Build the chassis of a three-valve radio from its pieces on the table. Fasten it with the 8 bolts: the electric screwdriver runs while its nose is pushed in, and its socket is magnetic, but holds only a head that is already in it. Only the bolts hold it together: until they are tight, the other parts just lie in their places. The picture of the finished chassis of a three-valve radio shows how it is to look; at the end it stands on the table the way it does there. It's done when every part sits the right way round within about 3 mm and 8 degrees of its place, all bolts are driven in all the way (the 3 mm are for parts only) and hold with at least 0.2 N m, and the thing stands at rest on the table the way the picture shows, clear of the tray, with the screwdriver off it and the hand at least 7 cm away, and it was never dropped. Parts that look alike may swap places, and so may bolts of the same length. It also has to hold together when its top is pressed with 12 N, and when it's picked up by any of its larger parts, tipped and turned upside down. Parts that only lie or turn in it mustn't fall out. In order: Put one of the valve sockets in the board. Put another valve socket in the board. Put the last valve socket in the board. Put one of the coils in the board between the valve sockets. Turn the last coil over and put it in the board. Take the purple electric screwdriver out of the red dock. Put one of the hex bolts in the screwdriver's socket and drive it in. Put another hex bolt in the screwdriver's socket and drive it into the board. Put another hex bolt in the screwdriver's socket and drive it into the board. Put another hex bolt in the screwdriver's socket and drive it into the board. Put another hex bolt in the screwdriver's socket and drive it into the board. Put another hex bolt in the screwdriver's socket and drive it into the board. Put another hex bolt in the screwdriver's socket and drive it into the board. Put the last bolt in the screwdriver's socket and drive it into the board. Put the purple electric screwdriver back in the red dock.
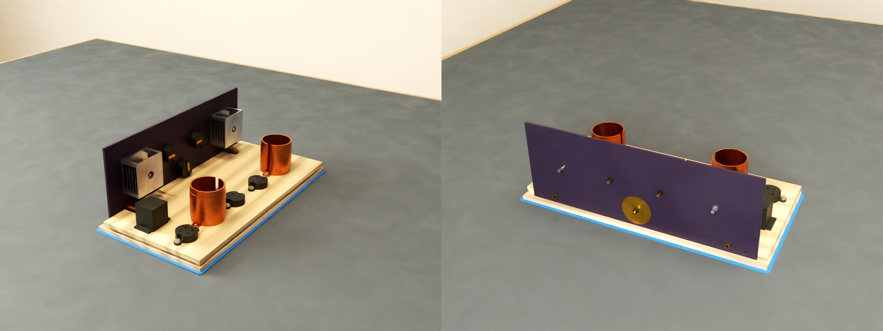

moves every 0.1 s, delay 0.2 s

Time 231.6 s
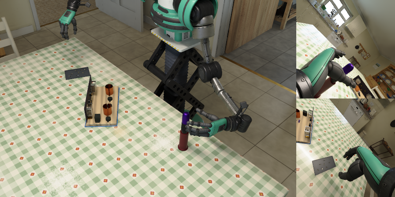C539 R389701649500600500448500414053t515513625i523581626m507581626r490540566l478539559e453659735 L547713485411493544543513589096t515512623i521395625m504394625r488393621l472397603e577708563

L470509514
L471506515
L474502513
L477499512
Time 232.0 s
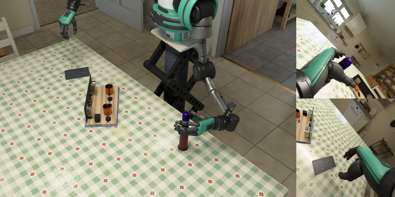C539 R389701649500600500448500414053t515513625i523581626m507581626r490540566l478539559e453659735 L536716490411493544543513589096t515512623i521395625m504394625r488393621l472397603e570711570

L483498509
L488499506
L494500503
hold
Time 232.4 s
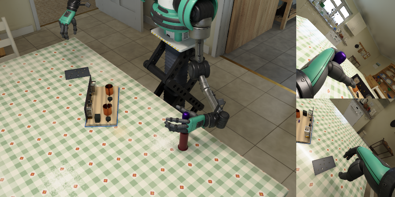C539 R389701649500600500448500414053t515513625i523581626m507581626r490540566l478539559e453659735 L528715494410493544543513589096t515512623i521395625m504394625r488393621l472397603e566713575

hold
L498500501
hold
Lt501497501i500504501m500501500
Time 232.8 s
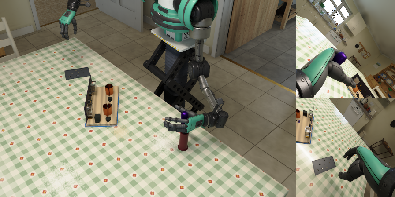C539 R389701649499600500448500414053t515513625i523581626m507581626r490540566l478539559e453659735 L528715494410493544543513589096t515512623i521395625m504394625r488393621l472397603e566713575

Lt506482504i500537500m500521499r500510502l499500500
Lt514452499i499562477m501555481r500544495l501521506
Lt515439488i499556446m501562454r502565469l505554497
Lt512445479i499525443m501541443r503557444l507565468
Lt506466479i500501465m500514462r502526445l505541446
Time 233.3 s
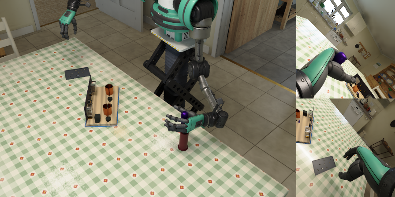C539 R389701649499600500448500414053t515513625i523581626m507581626r490540566l478539559e453659735 L528715494410494544543513589026t525482626i522448615m505434617r488422621l472410608e566713575

Lt502483486i501495488r501505471
Li500496489m500500492r500499490l500499482
Lt500498497i500495490m500499491r500498490l499495487
Lt500497498i500495488m500499490r500497489l500494484
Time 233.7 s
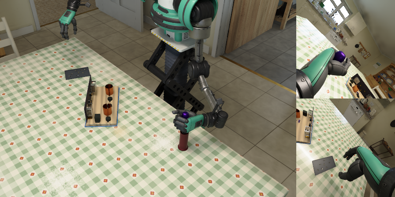C539 R389701649500600500448500414053t515513625i523581626m507581626r490540566l478539559e453659735 L528715494410494544543513589000t534440605i520462573m505462574r490466570l478467568e566713575

Lt501496498i501494488m500498489r500497488l500493483
Lt500496498i501493488m500498488r500496487l501494484
Lt500497498i501492487m500497488r500495486l500492483
Lt499497498i501491487m500497487r499494486
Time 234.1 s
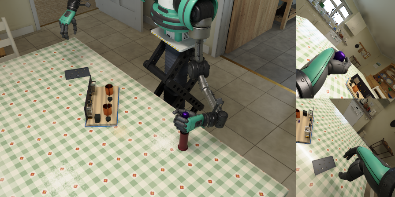C539 R389701649500600500448500414053t515513625i523581626m507581626r490540566l478539559e453659735 L528715494411493544543513589000t535438604i520463572m505463573r491466569l478467567e566713575

Li501491486m500496487r499493485l500492483
Lm500495486r499493484
Lt500497498m500494486l501493482
Li501491486m500494485r499493484
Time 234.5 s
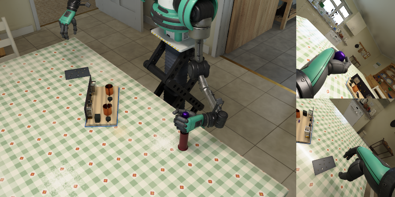C539 R389701649500600500448500414053t515513625i523581626m507581626r490540566l478539559e453659735 L528715494411493544543513589000t535437604i520463571m505463572r490467568l478467567e566713575

Ll501493481
Li500491486m500494485r500493484
Li500491486m500494485r500493483l501492481
Li500491485l501492481
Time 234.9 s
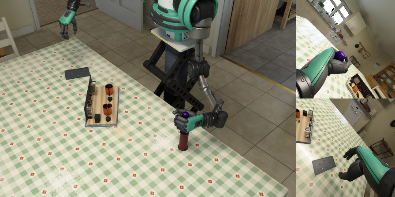C539 R389701649500600500448500414053t515513625i523581626m507581626r490540566l478539559e453659735 L528715494411493544543513589000t535437603i520463571m505464571r490467568l478468566e566713575

Lm500494484
Lr499492483l501492481
Lr499492482l501492480
hold
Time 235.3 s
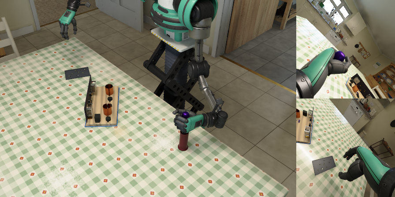C539 R389701649500600500448500414053t515513625i523581626m507581626r490540566l478539559e453659735 L528715494411493544543513589000t535437603i520464570m506464570r491468567l479469565e566713575

hold
Lr499492482l501491480
hold
Ll501491479
hold
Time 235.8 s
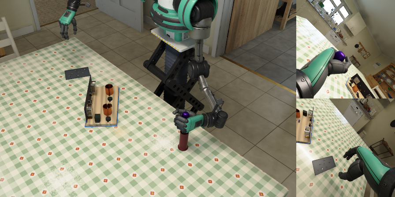C539 R389701649500600500448500414053t515513625i523581626m507581626r490540566l478539559e453659735 L528715494411493545543513589000t535437603i520464570m506465570r491469566l479470565e566713575

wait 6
Rt500499500i500501500m500499499 Lr500492482
Rt500494501i499507501m499489495
Rt500485501i496516501m498473481 Ll500491480
Rt500479499i494521499m499467463 Lr499492482
Rt500482498i494516497m501475459
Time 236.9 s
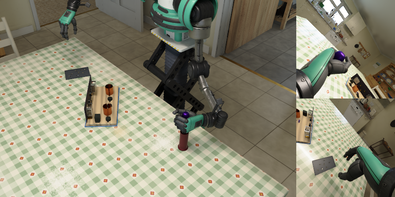C539 R389701649500600500448500414057t515506626i522589627m505568619r490540566l478539559e453659735 L528715494411493545543513589000t535437603i520464570m506465570r491469566l479470565e566713575

Rt500489497i495508497 Ll500491480
Lm499493485
Rm500499494 Ll499491480
Rm500500496
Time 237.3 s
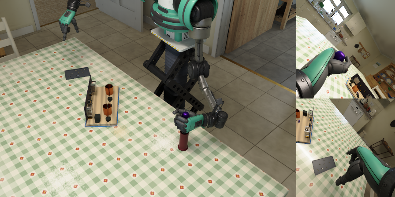C539 R389701649500600500448500414070t515488623i515604624m506543579r490540566l478539559e453659735 L528715494411493545544513589000t535437603i520464570m506465570r491469566l479470565e566713575

hold
Rt500502501i500499500 Ll500491480
R498506499t500512502i500494501 L500494501
R495515498500501500500t500516501i500489501 L500484502
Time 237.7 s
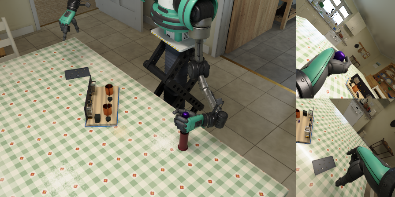C539 R389701649499600500448500414068t515488623i515601625m506543575r490540566l478539559e453659735 L528715494411493545544513589000t535437603i520464570m505465570r491469566l478470564e566713575

R490527496500502500500t500514499i500492500 L501472501
R486539494500502500500t500510494 L501463501i501490487
R484547492499503501500t500510487i500494491 L500460500
R483550491500503501500t501510484i500491486 L499460500
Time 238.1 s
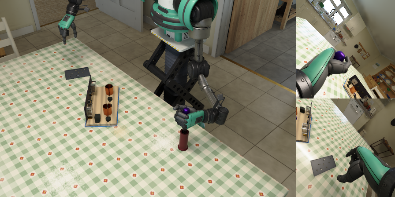C539 R385712647500600501447501416046t515505623i515590626m506543575r490540566l478539559e452667731 L528706494411493544543513589000t535437603i520464570m505465570r491469566l479470564e566713577

R483549492500503501500t501509488i501490483 L499460500
R483547492500503501500t501511494i501490489 L500460501
R486541494500503501500t500510498i501490495 L500464501500500500500m500493485
R489532496t501512499i501490499 L500470500
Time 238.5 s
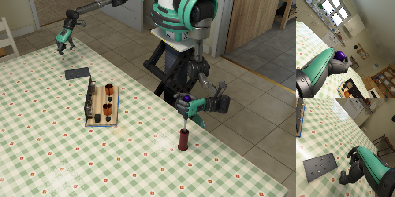C539 R378732643500600500443500418027t517518607i516578609m506543575r490540566l478539559e451678721 L527689495411493544543512589000t535437603i520464570m505465570r491469566l479470564e566713576

R494519498500501501500i502489500 L500479500
R497508499i502490500 Li500490487
Ri500495500
Rt500503500 Ll499491480
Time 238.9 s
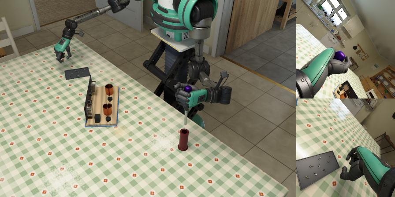C539 R375741642499600500442500419008t518530606i518563608m506543575r490540566l478539559e451683716 L527680495411492544543512589000t535437603i520464569m506465570r491469566l479470564e566713574

Rt499497499i500496498m500500499
Rt500501498i502492497m500500497r500500497l500500498
Rt501506496i502489495m500500497l501500497 L500499500
Rm500500497r500500497
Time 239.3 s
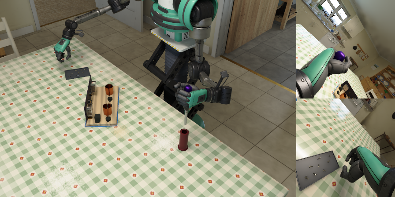C539 R375741642499600500442500419007t517530606i518559607m506543573r490540565l478539559e451683716 L527681495411492544543512589000t535437603i520464569m506465570r491469566l478471564e566713574

Rt501507498m500500497r500500497l501501498
Rt499498502i498508504m500500502r500500502l500500502 Lm499493486
Rt499496504m500500502l500499502
Rr500501503l500499503 Lr499491483l500491480
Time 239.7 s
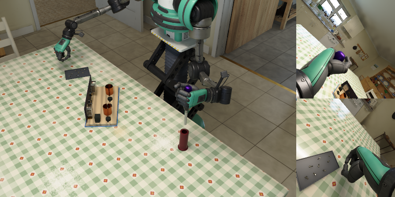C539 R375741642499600500442500419000t518537603i519553604m506543570r490540562l479540556e451683716 L527681494411492544543512589000t535437603i520464569m505465570r491469566l478471564e566713574

Rm500500502r500500502 Lm500493486
L500499500499500499500
Rl500500501
Rm500501501 L500499501500500499500
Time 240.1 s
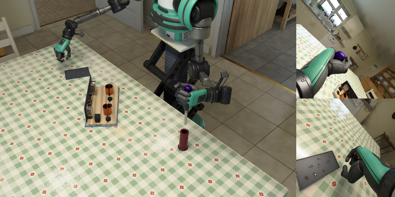C539 R375741642499600500442500419004t517533607i518561608m506543574r490540566l479539559e451683716 L527681494411493544543513589000t535437603i520464569m506465570r491469566l478471564e566712574

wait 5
Lr500491483
Li501490488
Ll500491480
hold
hold
Lm499493487
hold
hold
hold
Lr499491484
hold
hold
hold
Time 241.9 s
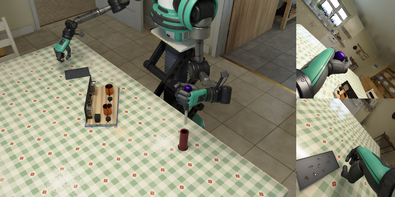C539 R375741642499600500442500419004t517533607i518561608m506544574r490540566l479539560e451683716 L527681495411493544543512589000t535437603i520464570m506465570r491469566l479470564e566713574

Lm500493487l500491481
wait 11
R501500500t501498500i500502500 Li500490488
R506503498499495497500i500503500
R513508496498489494500t500498500
R521514494497482491500 Lr499491483
R528519492496476489500
R529520491495474488500
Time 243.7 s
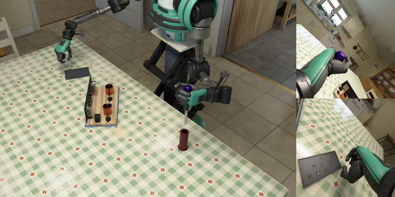C539 R379744641505600499450502413008t518531607i518564608m506544575r490540566l479539560e451684715 L527680495411493544543512589000t535437603i520464570m506465570r491469566l479470564e566713574

R527518491496476489500
R523516493497479490500
R519514494497483492500
R513514496498489494500
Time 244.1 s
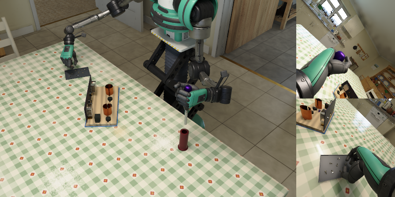C539 R391752637521598498484502401008t517531607i518564608m506544575r490540566l479539560e449687706 L527681495411493544543512589000t535437603i520464570m506465570r491469566l479470564e566713574

R508514498499494497500
R503509500
hold
hold
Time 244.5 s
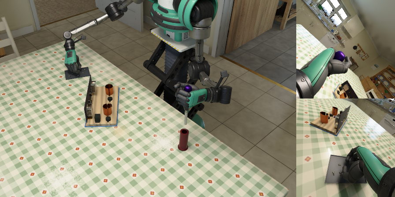C539 R396758636529596499498500400008t517531607i518564608m506544575r490540566l479539560e449689700 L527681495411493544543512589000t535437603i520464570m506465570r491469566l479470564e566713574

R500500500 Li501490487
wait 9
Lr499491484
hold
hold
hold
hold
hold
hold
R501500500t500503500i500496500
R505502500t500503499i500498499m500500499
R508504500t501506498i501495498m500500497r500501498l500501498 Ll499491481
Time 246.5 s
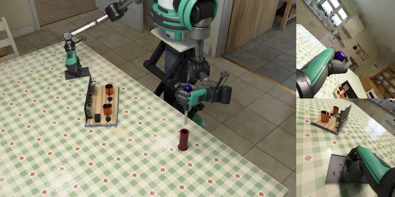C539 R396758636529596500498500400007t517531607i518563608m506544575r490540566l479539560e449689700 L527681495411493544543512589000t535437603i520464570m506465570r491469566l479470564e566713574

R507505501t501509496i501493496r500500497l500500497
R504504501t501509496i501492496m500500497l501500497
Ri501494498m500500497r500500497l501500497
R500501500t499494503i499505503m500499500r500500499l500500499
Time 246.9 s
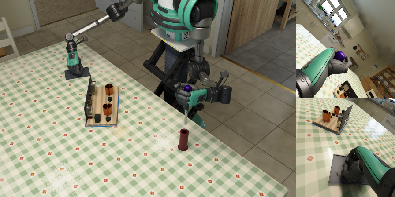C539 R399760636529596500498500400000t518540603i519556604m506544571r490540563l479539557e450690702 L527681495411493544543512589000t535437603i520464570m506465570r491469566l478471564e566713574

Ri499506504m500499503r500500502l500500502
R500500500r499501503 Li500490487l500491481
Rr500500502l500500502
R500502500m500501502r500500502l500500502
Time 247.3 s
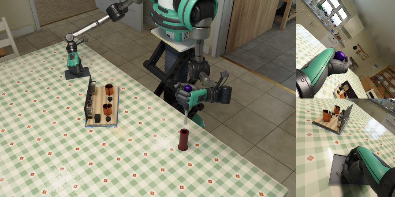C539 R399760636529596500498500400001t517535606i518560607m506543573r490540564l479539558e450690701 L527681495411493544543512589000t535437603i520464570m506465570r491469566l478471564e566713574

R500504500
R500505500l500500501
R500504500
R500500500
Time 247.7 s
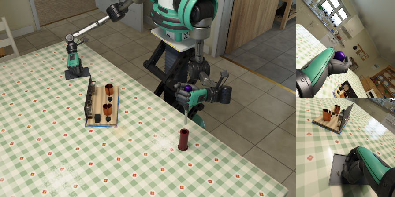C539 R399762636529596500498500400003t517534606i518560608m507544574r490540566l479539559e450690701 L527681495411493544543512589000t535437603i520464570m506465570r491469566l478470564e566713574

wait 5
Rt500499501
Rt500504500i500495500
hold
Rt500504500i500495500
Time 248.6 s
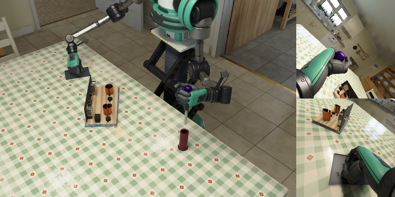C539 R399762636529596500498500400003t518534606i518560608m506544575r490540566l479539559e450690700 L527681495411493544543512589000t535437603i520464570m506465570r491469566l478470564e566713574

Ri501495500
Ri501495500 Lm499493487
Rt500501500 Li501490488
Rt500503500
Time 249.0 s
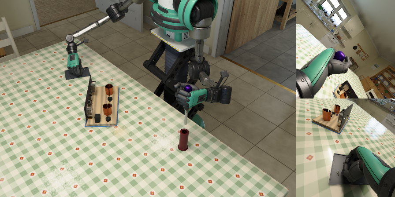C539 R399762636529596500498500400000t518538606i519554608m507544575r490540566l479539559e450690700 L527681495411493544543512589000t535437603i520464570m505465570r491469566l478470564e566713574

Rt500499500
R500500500t500501499i500498498m500500498r500500498l500500499 Lr499491483
Rm500500497r500500497l500500498e502503497
Rt500502499i500497498m500500497l500500497
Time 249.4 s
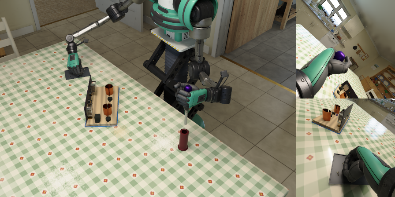C539 R399761636529596500498500400000t518539606i519552608m507544575r490540566l479539559e450690700 L527681495411493544543512589000t535437603i520464570m505465570r491469566l478470564e566713574

Rm500500497r500500497
Rm500500497l500501498
Rm500500497r500501498
Rl500501499
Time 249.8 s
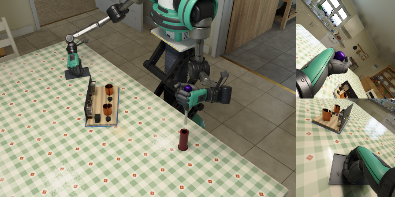C539 R399762636529596500498500400000t518538606i519551608m507544571r490540562l479539556e451691700 L527681495411493544543512589000t535437603i520464570m505465570r491469566l478470564e566712574

hold
hold
Lm500493486
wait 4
Li501490487
hold
hold
Lr500491483
hold
Ll500491480
R501496499 L497497502499501499500l501491480
R503489498500500499500 L489492506498503499500
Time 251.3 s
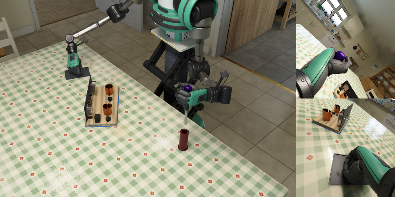C539 R399762636529596500498500400000t518538606i519551608m507544568r490541561l479540555e451691700 L527681495411493544543512589000t535437603i520464570m505465570r491469566l479470564e566712574

R509485492500499495500 L479486511496507499500
R520488482500498489500 L470480517494510498500l500491480
R528493472500497485500 L463475520492512498500e498498490
R532495469500497484500 L459472520491513498500e511496485
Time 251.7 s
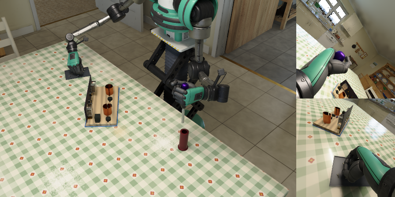C539 R402757633533594500499500400000t518538606i519551608m507544568r490541561l479540555e450691699 L521677498414495550549515586000t535437603i520464570m506465570r491469566l479470564e565712573

R531495471500497484500 L458473521491513498500r499491484e515494481
R529496474500497485500 L459476525492514498500
R525497478500498487500 L460481529491514499500m500493487
R520498482500498490500 L460489533490515499500
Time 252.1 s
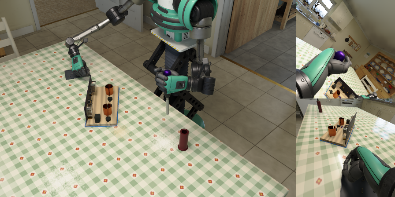C539 R416755621554584502504500400000t518538606i519551608m507544568r490541561l479540555e450693691 L505667507425504566565523573000t535437603i520464570m506465570r491469566l479470564e568710566

R516500486500498492500 L461495536490516500500i500490488l499491481
R512502490500499494500 L462497537490516500500
R507503494500500496500 L464498538490516501500
R503502498 L467501540489516501500
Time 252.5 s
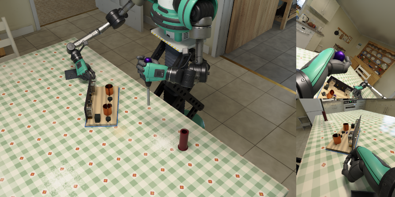C539 R424754614565576504507500400000t518538606i519551608m507544568r490541561l479540555e451694685 L488663521442514580579531552000t535437603i520464570m506465570r491469566l479471564e561708562

L470504543489517502500
L473507546489517502500
L475508548490517503500m499493487
L477509549490517503500l500491481e490497499
